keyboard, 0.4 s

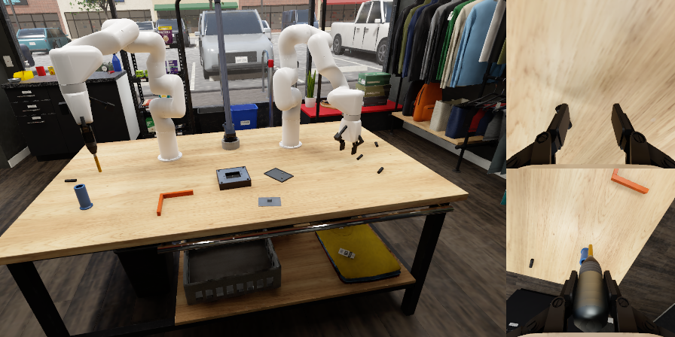R -599 335 975, 0 100 0, 48 0 -88, 36. L 450 578 1330, 0 100 1, -61 0 79, 60. Camera 629, -2 45 89, 100 4 0

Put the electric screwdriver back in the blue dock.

R> a69 f15 s16 e8 x36
